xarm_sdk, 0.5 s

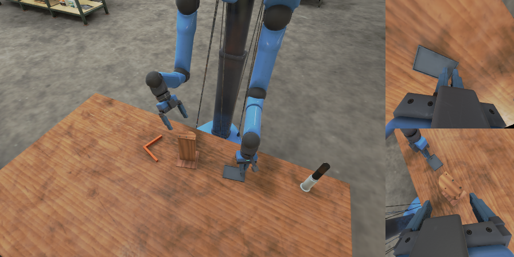R 517 -65 1016, 17 56 -81, 96 -29 -1, 94. L 497 294 809, 2 3 -100, -46 89 2, 13. Base. Camera 1073 289 1724, -59 -29 -76, -43 90 -1
right.set_servo_cartesian([516.7, -64.8, 1016.0, -179.6, -36.0, 72.9])
right.set_gripper_position(850)
left.set_servo_cartesian([496.9, 294.3, 808.6, 178.8, 1.7, -152.8])
left.set_gripper_position(117)
base.move(0.0, 0.0, 0.0)

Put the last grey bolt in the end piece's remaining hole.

right.set_servo_cartesian([516.7, -64.9, 1016.0, -179.6, -36.1, 72.9])
left.set_servo_cartesian([499.0, 292.1, 794.6, 178.8, 1.6, -153.7])
